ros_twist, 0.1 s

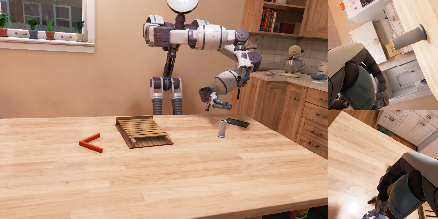R 791 147 301, -13 0 -99, 96 -26 -13, 21, tips 21 39 152, 33 79 154, 9 81 154. L 772 126 143, 77 64 -7, -64 75 -18, 0, tips 24 -50 133, 28 -66 135, 9 -54 87. Base. Camera 2050 -702 539, -91 30 -29, 29 96 8

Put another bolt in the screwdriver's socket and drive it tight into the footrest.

right_twist: {linear: {x: 0.000, y: 0.000, z: 0.000}, angular: {x: 0.00, y: 0.00, z: 0.00}}
right_gripper: {position: 0.006}
right_thumb: {thumb_x: 0.000, thumb_y: 0.000, thumb_z: 0.000}
right_index: {index_x: 0.000, index_y: 0.000, index_z: 0.000}
right_middle: {middle_x: 0.000, middle_y: 0.000, middle_z: 0.000}
left_twist: {linear: {x: 0.001, y: 0.001, z: 0.008}, angular: {x: 0.00, y: 0.00, z: 0.00}}
left_gripper: {position: 0.000}
left_thumb: {thumb_x: 0.000, thumb_y: 0.000, thumb_z: 0.000}
left_index: {index_x: 0.000, index_y: 0.000, index_z: 0.000}
left_middle: {middle_x: 0.000, middle_y: 0.000, middle_z: 0.000}
cmd_vel: {linear: {x: 0.000, y: 0.000}, angular: {z: 0.00}}
